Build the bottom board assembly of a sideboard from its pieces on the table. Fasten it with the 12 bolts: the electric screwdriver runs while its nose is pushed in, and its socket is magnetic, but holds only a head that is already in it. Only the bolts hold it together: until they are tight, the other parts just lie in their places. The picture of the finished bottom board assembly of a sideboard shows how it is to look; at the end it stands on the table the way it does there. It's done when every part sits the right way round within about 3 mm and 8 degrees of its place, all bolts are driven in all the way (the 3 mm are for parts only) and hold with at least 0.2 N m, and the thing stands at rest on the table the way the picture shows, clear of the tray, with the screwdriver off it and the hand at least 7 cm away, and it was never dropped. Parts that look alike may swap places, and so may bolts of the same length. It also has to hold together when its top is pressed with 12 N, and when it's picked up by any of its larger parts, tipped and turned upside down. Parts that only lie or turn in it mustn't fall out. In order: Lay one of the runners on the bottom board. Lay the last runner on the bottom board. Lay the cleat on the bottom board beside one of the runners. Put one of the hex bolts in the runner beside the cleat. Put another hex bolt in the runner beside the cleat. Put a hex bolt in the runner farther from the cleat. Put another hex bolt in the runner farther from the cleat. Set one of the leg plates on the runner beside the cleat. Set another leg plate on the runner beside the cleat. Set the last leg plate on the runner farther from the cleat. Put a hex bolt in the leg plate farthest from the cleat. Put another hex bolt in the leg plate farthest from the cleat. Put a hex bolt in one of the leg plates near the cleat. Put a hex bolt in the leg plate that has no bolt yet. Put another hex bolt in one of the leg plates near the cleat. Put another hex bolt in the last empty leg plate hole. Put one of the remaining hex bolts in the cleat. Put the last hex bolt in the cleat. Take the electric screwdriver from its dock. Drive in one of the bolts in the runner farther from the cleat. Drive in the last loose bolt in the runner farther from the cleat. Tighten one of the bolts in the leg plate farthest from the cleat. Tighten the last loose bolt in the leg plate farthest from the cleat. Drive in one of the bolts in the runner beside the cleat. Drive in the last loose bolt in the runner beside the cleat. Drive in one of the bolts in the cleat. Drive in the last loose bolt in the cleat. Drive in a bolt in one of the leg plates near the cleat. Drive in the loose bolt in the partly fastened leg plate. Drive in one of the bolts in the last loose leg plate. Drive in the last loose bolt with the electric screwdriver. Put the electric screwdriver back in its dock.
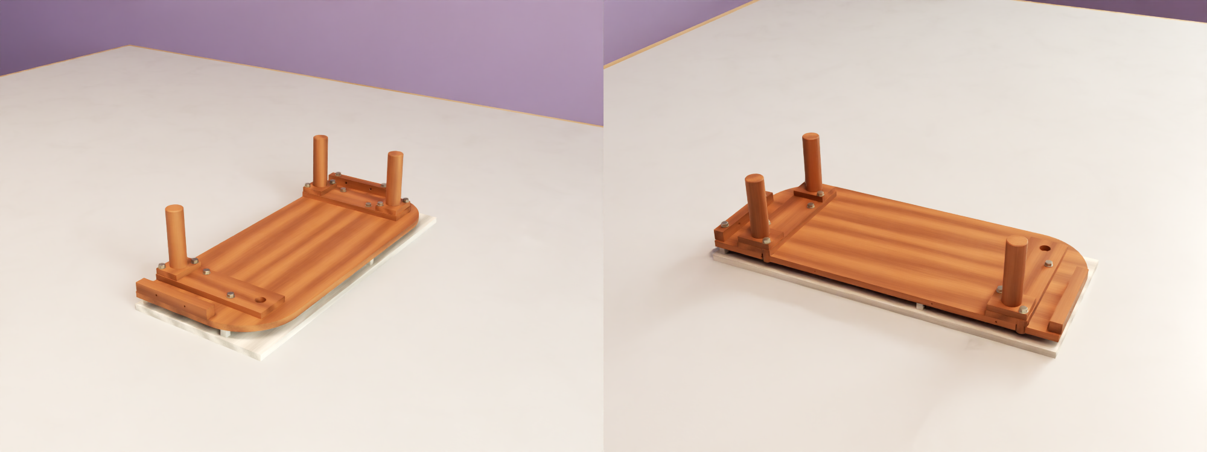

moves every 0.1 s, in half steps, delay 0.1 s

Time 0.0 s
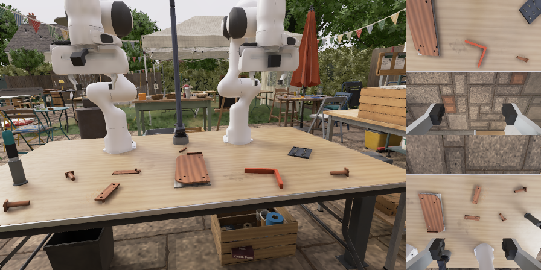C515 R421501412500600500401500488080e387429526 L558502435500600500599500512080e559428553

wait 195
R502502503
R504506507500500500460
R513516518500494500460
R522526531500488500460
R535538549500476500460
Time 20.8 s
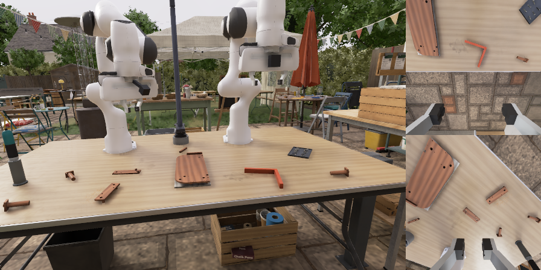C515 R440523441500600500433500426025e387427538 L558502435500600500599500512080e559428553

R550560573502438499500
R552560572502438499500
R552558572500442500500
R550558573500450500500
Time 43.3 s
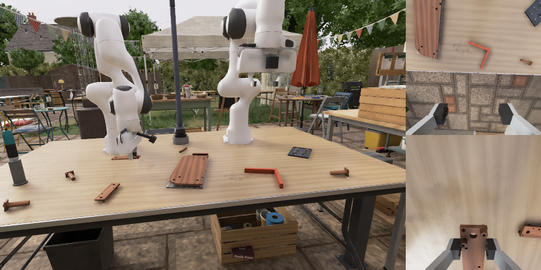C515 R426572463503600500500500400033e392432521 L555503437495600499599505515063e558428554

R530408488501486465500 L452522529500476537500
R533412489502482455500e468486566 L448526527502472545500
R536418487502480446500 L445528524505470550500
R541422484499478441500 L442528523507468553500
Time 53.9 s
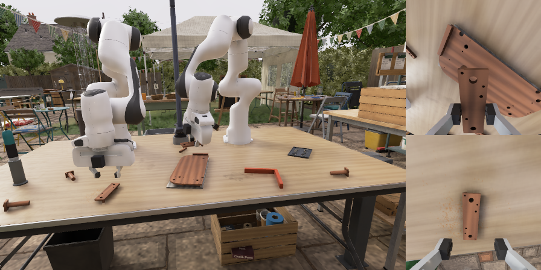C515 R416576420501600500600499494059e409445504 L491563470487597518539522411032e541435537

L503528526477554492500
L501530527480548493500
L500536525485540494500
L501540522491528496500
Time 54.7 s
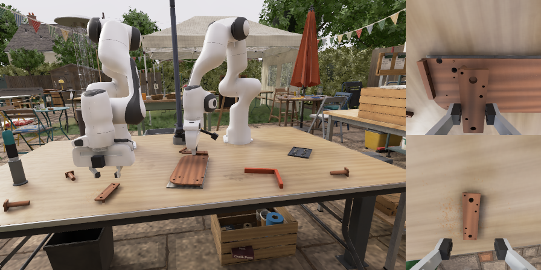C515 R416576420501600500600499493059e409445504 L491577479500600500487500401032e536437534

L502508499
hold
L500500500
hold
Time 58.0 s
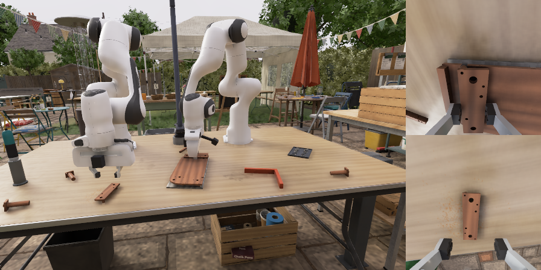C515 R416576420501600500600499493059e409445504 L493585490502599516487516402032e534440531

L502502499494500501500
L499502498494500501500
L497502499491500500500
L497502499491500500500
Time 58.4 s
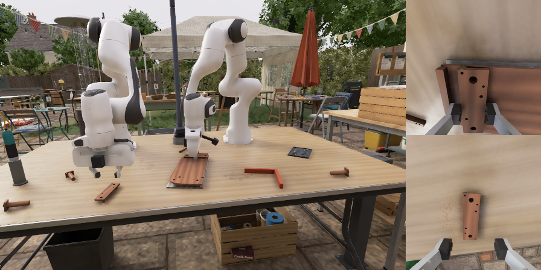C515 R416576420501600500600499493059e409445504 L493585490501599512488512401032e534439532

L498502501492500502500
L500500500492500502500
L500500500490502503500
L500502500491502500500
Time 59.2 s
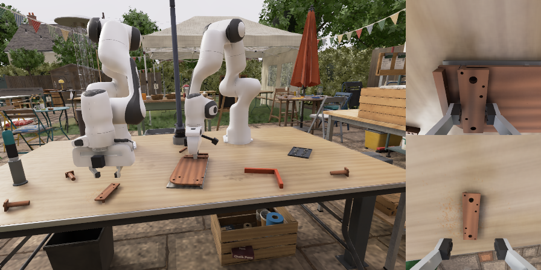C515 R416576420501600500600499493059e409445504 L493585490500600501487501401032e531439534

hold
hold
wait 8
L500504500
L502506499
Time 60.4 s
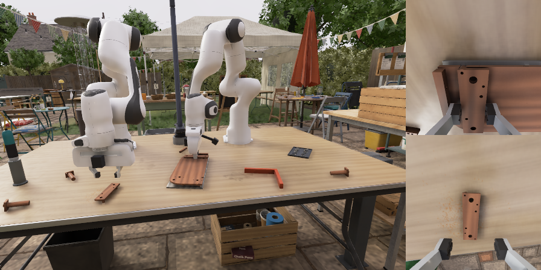C515 R416576420501600500600499493059e409445504 L493585490500600500487500401032e531439534

hold
L500502500
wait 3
L500502500
hold
hold
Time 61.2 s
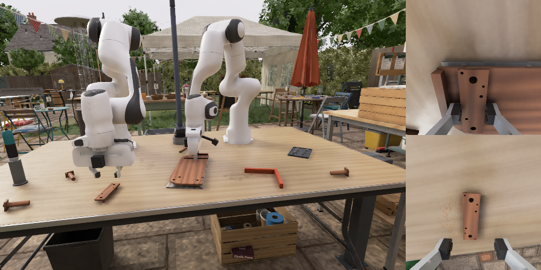C515 R416576420501600500600499493059e409445504 L493586490500600500487500401032e531440533

L500504500
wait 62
R500502500
R499508498500500500490
R497520499501502502500
R495534498501504502500
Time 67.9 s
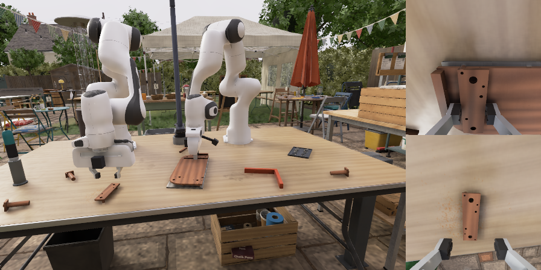C515 R416577420500600500600500493059e409445503 L493586490500600500487500401032e531440533

R496544500500504500500
R496546500500504500500
R497538499e515524482
R499528498498502501500
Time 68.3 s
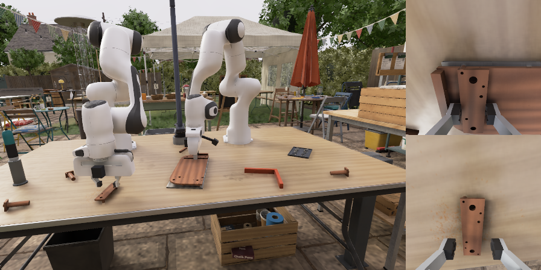C515 R415586420500600501600500491049e411450499 L493586490500600500487500401032e531440533

R502518499
R500512500
R497508499
hold
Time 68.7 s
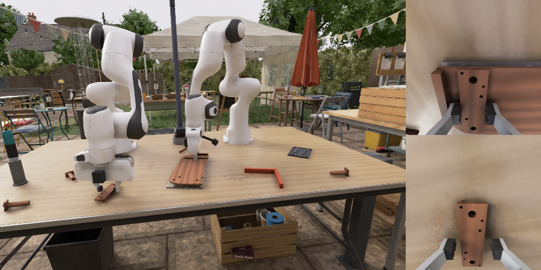C515 R415589419499600500599501490049e413453497 L493586490500600500487500401032e531440533

hold
R501500502500500500460
R501500502500500500460
R500500500500500500460
hold
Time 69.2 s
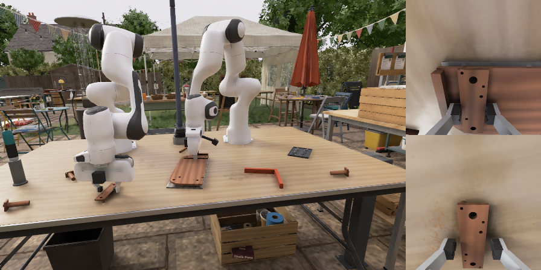C515 R415589420499600500600501490040e413453496 L493586490500600500487500401032e531440533

R500500500500500500467
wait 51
L500502500
L500500500500500500515
L500498500500500500506
hold
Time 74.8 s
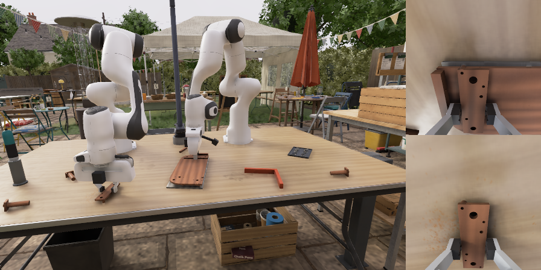C515 R415589420499600500600501490032e413453496 L493586490500600500487500401032e531440533

L500498500
L500498500
R500498500 L500496500
R500494500 L500494500
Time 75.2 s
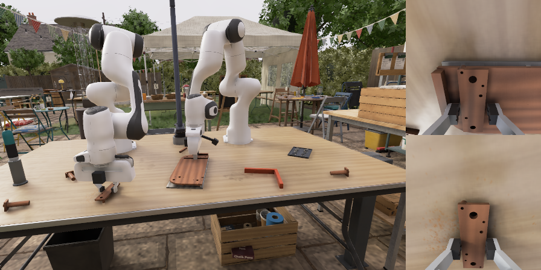C515 R415589420499600500600501490032e413453496 L493586490500600500487500401038e531440533

R500486500 L498488501
R503476501 L498480501
R512466505500496500500 L496468505500496500500
R525460507500490500500 L494456510500492500503
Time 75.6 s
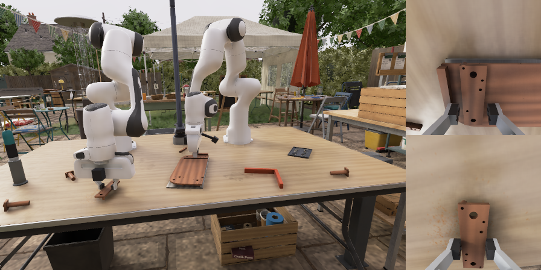C515 R415586420499600500600501490032e413451498 L493583490500600500488500401038e533438535

R545462514502480499500 L487446519500482500500
R565468521502468499500 L484444529500470500500
R577474528500456500500e509484529 L477448541500458500495
R587482532500444500500 L472454548502450499500
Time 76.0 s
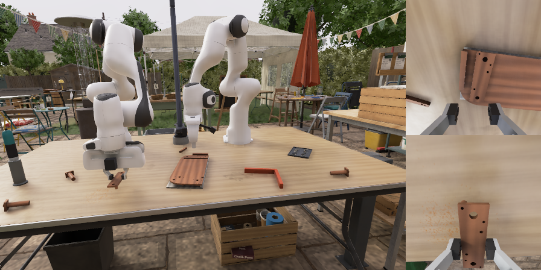C515 R426579423500600500600500508032e412446503 L490572495499600500504500400041e538433545

R589486532500438500500 L467466555502444499500
R591488531502438499500 L464478559500440500500
R593486530502438499500 L463494564500440500500
R590488530502440499500e515500514 L460504568502440499500
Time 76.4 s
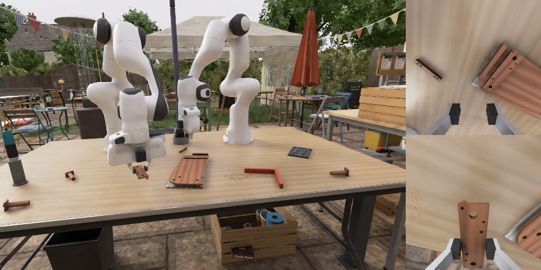C515 R444576430499600500586500550032e414445508 L483565507499600499545500411036e543429554

R590492530501440497500e510502506 L462514567502440499500
R591494531499438498500e498504492 L465526563500442500500
R591496531500438500500e490506483 L470536556500448500500
R596496531502438499500e492510477 L474542547501454502500
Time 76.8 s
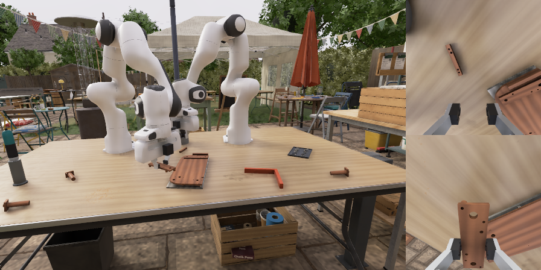C515 R463574437499600500555500583032e415445509 L475569520500600499578500438036e539430556

R590498530501444497500e495514475 L478538535501464502500
R583500529501454497500e496516472 L485532527501474502500
R567510525501468497500 L492520514501486502500
R551518517501480497500e507522475 L497512506500494500500
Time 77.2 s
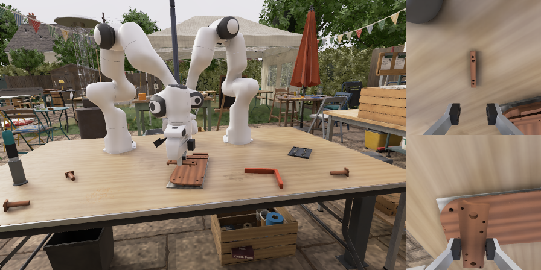C515 R481574443499600500520500598032e415447504 L471576527500600500591500459036e531433553

R529524511502488499500
R514524504
R504518500e498512485
R500512500
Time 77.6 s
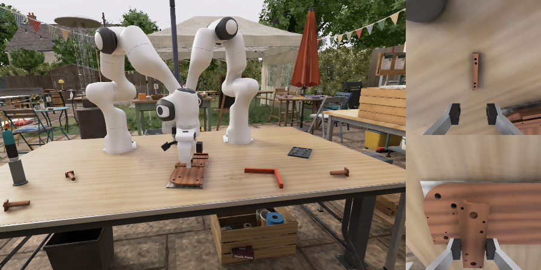C515 R487578445500600501513499599032e417451500 L471577527500600500592500460036e530434552

hold
hold
R499500498
hold
hold
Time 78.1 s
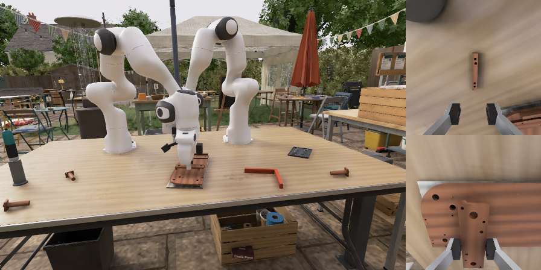C515 R487579445500600501513499599032e416452499 L471577527500600500592500460036e530434552

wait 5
R499500498
R500502491502500499500e490506487
R498504480506500499500
R493508467512500498500e473526456
R494508460517500497500e457536439
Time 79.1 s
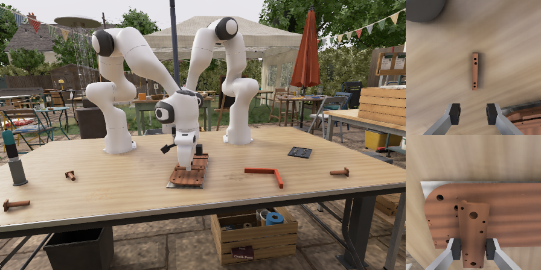C515 R487580443500600504513496599032e415454497 L471577527500600500592500460036e530434552

R492510457517500497500e450544436
R495512462514500497500e457544444
R495514475e470534462
R499516489
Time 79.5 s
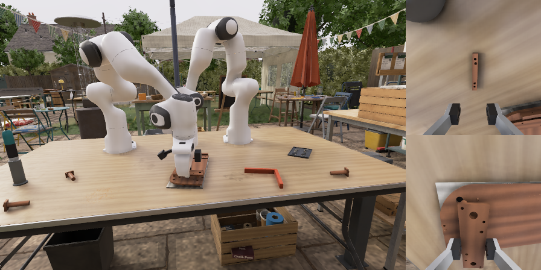C515 R485582434502599514513486598032e407462485 L471577527500600500592500460036e530434552

R503512501e490514487
R501508502
R498504497
R501502497502500499500e490510490
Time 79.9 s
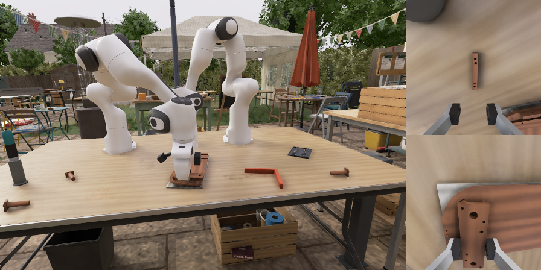C515 R486584434502599514513486598032e404465481 L471577527500600500592500460036e530434552

R500502496
R500502496e487510489
R499502498
Re486508492
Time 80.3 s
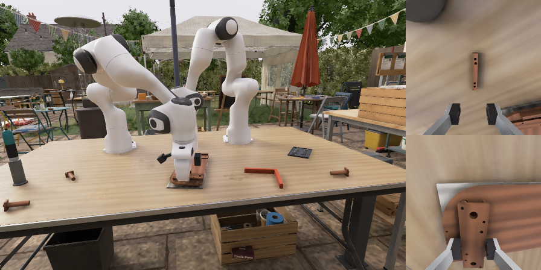C515 R486584434502599515513485598032e402467480 L471577527500600500592500460036e530434552

R498504501
Re489508492
R500502500
R500502500498500501500
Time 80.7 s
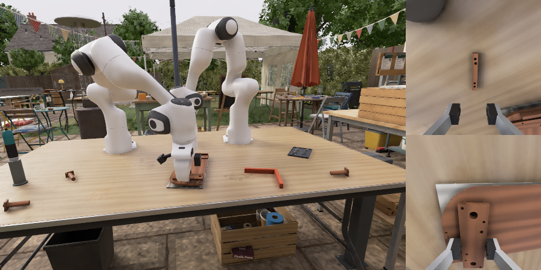C515 R486585434502599514513485598032e400468478 L471577527500600500592500460036e530434552

R500504500496500500500
R499504498491500500500
R499502498491500500500
R497502499492500502500
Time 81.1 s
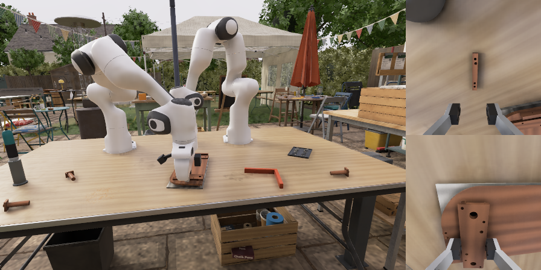C515 R486585434502599510512490599032e400468479 L471577527500600500592500460036e530434552

R497502499492500502500
R498502501492500502500
R498502501489502501500
R500502500489500501500
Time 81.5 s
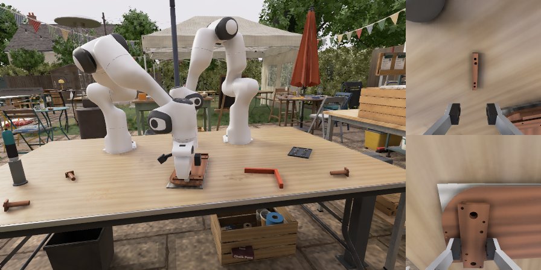C515 R485586434501600505513495599032e402466480 L471577527500600500592500460036e530434552

R501502502492500502500
R503502501496500500500
hold
hold
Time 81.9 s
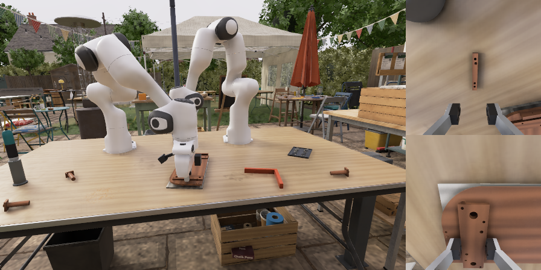C515 R485586434501600499513501599032e403465481 L471577527500600500592500460036e530434552

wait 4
R500500500
hold
hold
hold
R500500500498500501500
hold
hold
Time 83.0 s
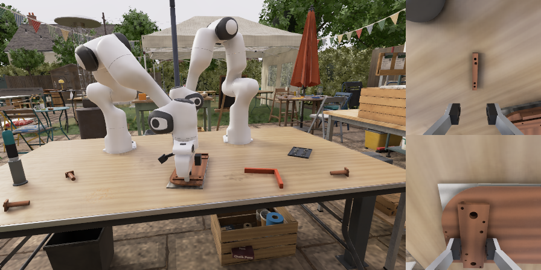C515 R486586434500600498513501599032e403465481 L471577527500600500592500460036e530434552

R501502497
R502504499
hold
R503504501
R501504502
hold
R499504503
R498502501503500501500
hold
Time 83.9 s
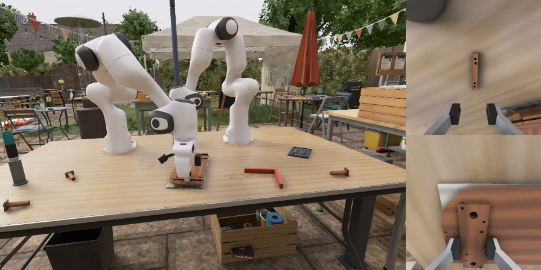C515 R486586434500600498512502599032e404465482 L471577527500600500592500460036e530434552

R500502500
R500504500
hold
hold
hold
R501504502
R499504503
R498504501
hold
hold
hold
R498506501
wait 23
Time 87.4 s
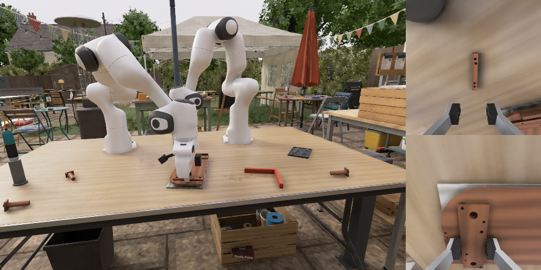C515 R486586434500600499512501599032e404465481 L471577527500600500592500460036e530434552

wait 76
L500502500
L502506499
L502510499500500500490
L503522498
L503534498503502501500
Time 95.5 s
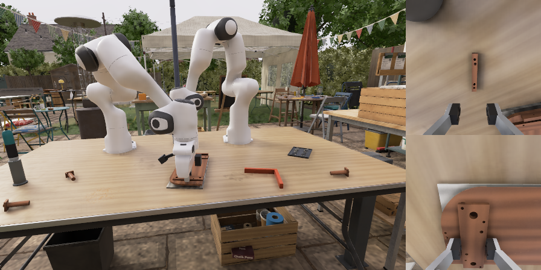C515 R486586434500600499512501599032e404465481 L471579527500600500592500460031e529434551

L503542498
L502544499
L501538502
L498528501
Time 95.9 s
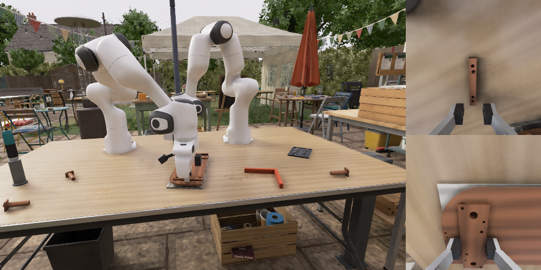C515 R486586434500600499512501599032e404465481 L471587527500600501591501459026e522439546

L498518501
L500510500
L500504500
L499502498
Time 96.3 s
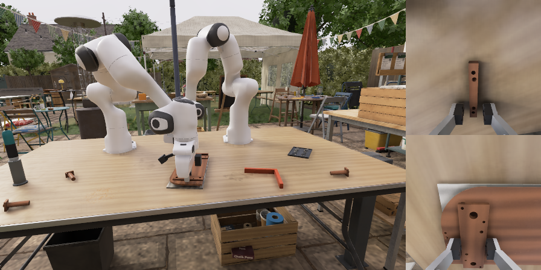C515 R486586434500600499512501599032e404465481 L471591527499600501591501459026e518442545

L500502500
hold
L500500500500500500474
hold
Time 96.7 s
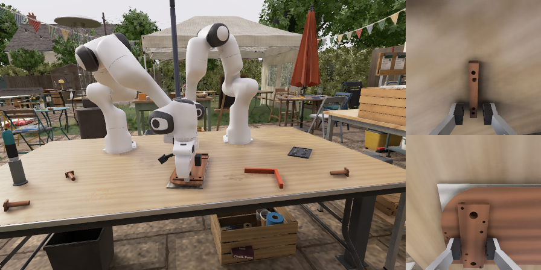C515 R486586434500600499512501599032e404465481 L471591527499600501591501459026e517442545

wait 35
R498504501
R498502501500500500514
R498500501500500500506
hold
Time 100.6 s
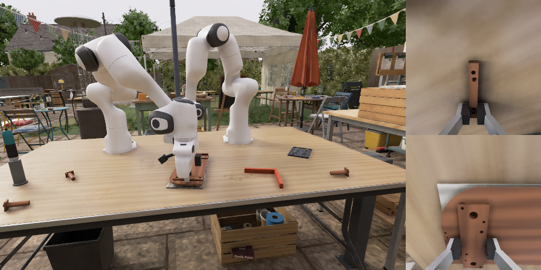C515 R486586434500600499512501599032e404465481 L471591527499600501591501459009e517442545

R499498498
R501496497
R502496499 L500498500
R501496502 L500496500
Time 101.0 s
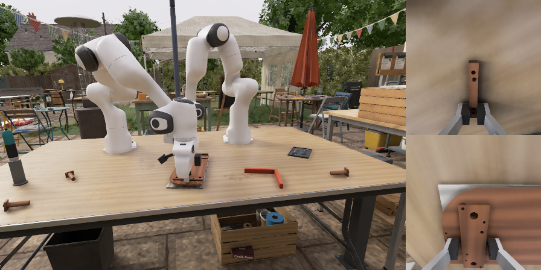C515 R485586434500600499512501599038e403465481 L471591527499600501591501459009e517442545

R500486500500502500500 L500486500
R499474498501504502496 L501474497
R499458498501508506500 L502456495502496499500
R497444499503516514500 L501440493503488498500
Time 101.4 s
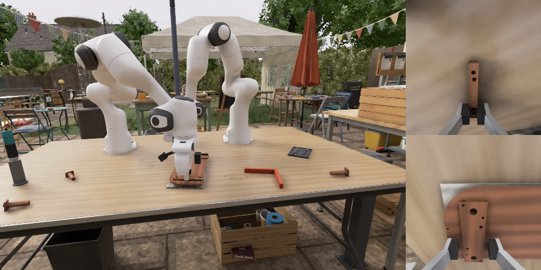C515 R485583434500600499514501599038e403463482 L471588527499600501591501459009e520440546

R497432499506528522500 L499428487505478497500
R496426500508540527500 L501424481509466495500
R497428502510548534500 L503422477512452493500
R494432501511556535500 L501422474515442494500
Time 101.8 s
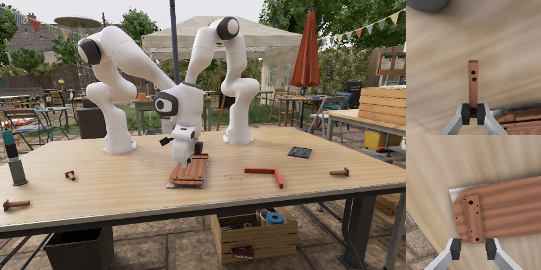C515 R485571434487599504532500595034e405458487 L472575524500600504596501473009e533432552

R495438503508560535500 L502424471518438495500
R493442499505562534500 L504430470522436494500
R497446502504562532500 L505432468522434494500
R498448501504564532500 L505434465523436496500
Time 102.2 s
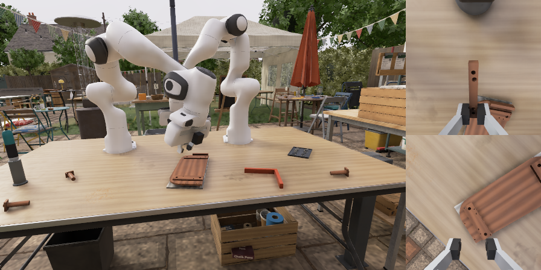C515 R483557434469593519568507573034e411459489 L472559519499599516599498517009e543428559

R497448502503564530500 L505436460524436498500
R497448504502564529500 L506438458528436500500
R496448500501564527500 L507440455529438502500
R497450502500564525500 L505442451530438504500
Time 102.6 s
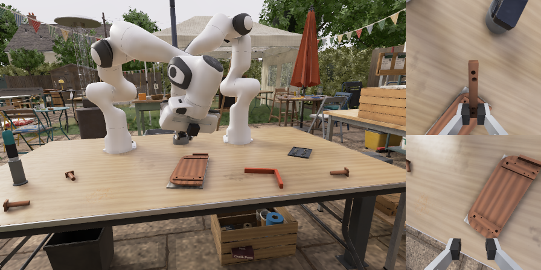C515 R483546434464586536591523536034e416463489 L474546511490595530581490558009e549427561

R494448501499564523500 L506446446531438506500
R497448502499564523500 L507450443533440509500
R495446498500566521500 L508452441532442512500
R496446500500566516500 L507456439533442514500
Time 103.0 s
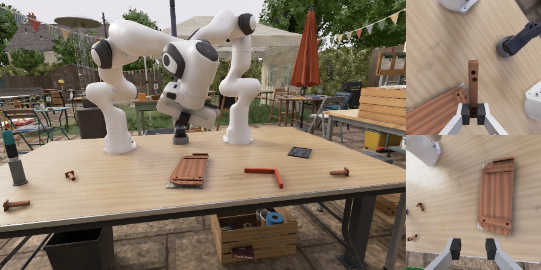C515 R482535434470581551592539491034e416464488 L475535500470586541549477584009e552427560

R493444499501568513500 L505456435534442515500
R496444500501568511500 L504460434533444518500
R493444499502566508500 L505466431533446523500
R494444501503566505500 L508472429533446525500
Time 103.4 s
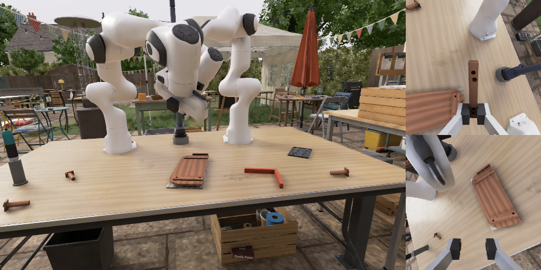C515 R481524435489579561572548450034e411459489 L477526487444571542515458590009e553427557

R493444499505566502500 L509476426534446527500
R493444495507566496500 L508478424531448531500
R493442495509566491500 L510484423530450533500
R491442496512566489500 L509488422530450536500
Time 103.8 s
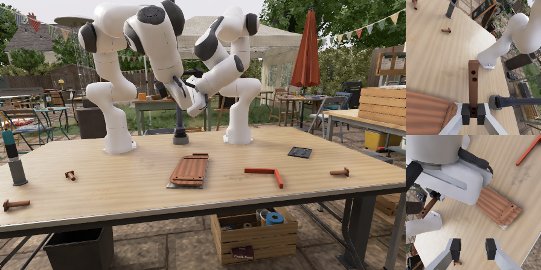C515 R480512435517577562541552425034e402448496 L478520472418549530492439578009e552429551

R485446494514562485500 L511494421529452539500
R480450493514560481500 L512498420525456541500
R476462490517558477500 L516504418522460538500
R474478490519554476500 L513510421517466534500e479524446
